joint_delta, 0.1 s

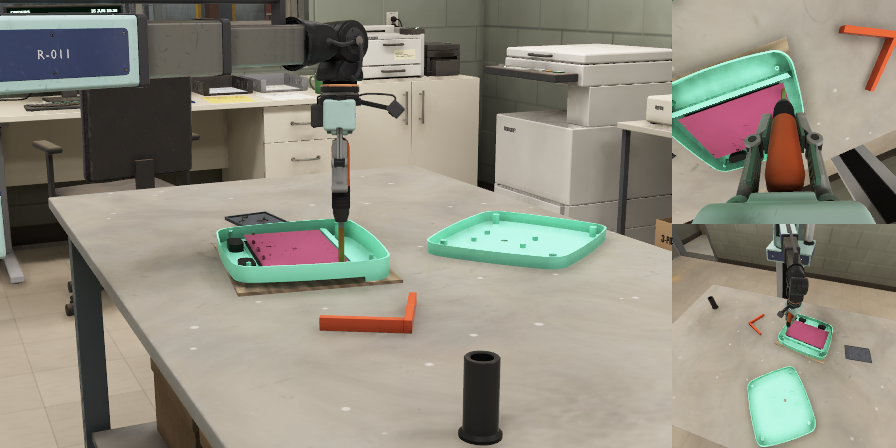R joints -19 89 128 128 -6 -95 -135, 706 204 164, -7 -12 -99, -43 -89 14, 30. Torso joints 675. Base. Camera 56 -1239 473, 40 89 -23, 91 -41 -1

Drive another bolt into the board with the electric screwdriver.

R503492500500510523497490 T499
